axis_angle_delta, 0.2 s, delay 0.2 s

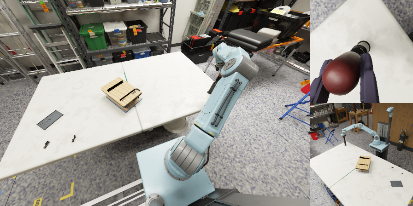R 464 -560 221, -21 -44 -87, -90 44 0, 34. Base. Camera 11 159 706, 59 -21 -78, -34 -94 0

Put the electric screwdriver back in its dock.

position: 0.0 0.1 -0.4; rotation: -0.59 -0.59 0.56 0.1; gripper: 2.5
